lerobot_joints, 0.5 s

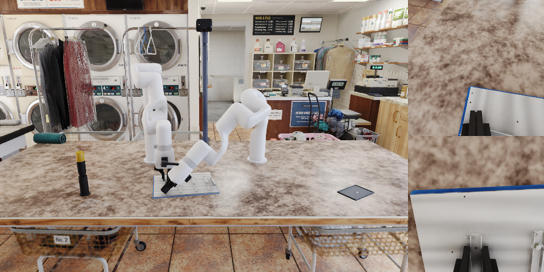R joints 58 0 -38 156 0 25 -165, 376 -209 34, 0 0 -100, -11 99 0, 11. L joints 13 54 39 105 10 -8 -53, 528 -186 39, 23 -67 -70, -95 -32 0, 0. Camera 1715 -6 627, -96 0 -27, 0 100 0
{"right_j1.pos": 58.3, "right_j2.pos": -0.3, "right_j3.pos": -37.5, "right_j4.pos": 155.9, "right_j5.pos": -0.4, "right_j6.pos": 24.6, "right_j7.pos": -165.4, "right_grip.pos": 13, "left_j1.pos": 13.1, "left_j2.pos": 53.5, "left_j3.pos": 38.7, "left_j4.pos": 105.1, "left_j5.pos": 9.7, "left_j6.pos": -8.5, "left_j7.pos": -52.8, "left_grip.pos": 0}

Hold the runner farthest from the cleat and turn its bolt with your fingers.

{"right_j1.pos": 58.3, "right_j2.pos": -0.4, "right_j3.pos": -37.5, "right_j4.pos": 155.9, "right_j5.pos": -0.5, "right_j6.pos": 24.6, "right_j7.pos": -165.3, "right_grip.pos": 0, "left_j1.pos": 7.0, "left_j2.pos": 56.7, "left_j3.pos": 43.9, "left_j4.pos": 102.2, "left_j5.pos": 3.9, "left_j6.pos": 0.4, "left_j7.pos": -58.9, "left_grip.pos": 17}
